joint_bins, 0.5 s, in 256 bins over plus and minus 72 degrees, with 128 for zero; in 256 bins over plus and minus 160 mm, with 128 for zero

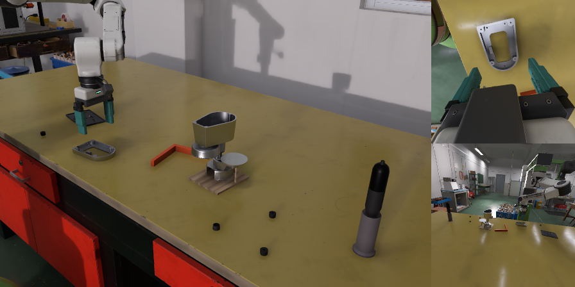R joints -20 87 127 140 -58 -69 136, 481 -124 861, 0 0 -100, 99 13 0, 94. Torso joints 461. Base. Camera -140 -1159 1346, 68 60 -43, 67 -74 2

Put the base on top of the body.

128 119 140 119 141 133 128 255 128 128 128 128
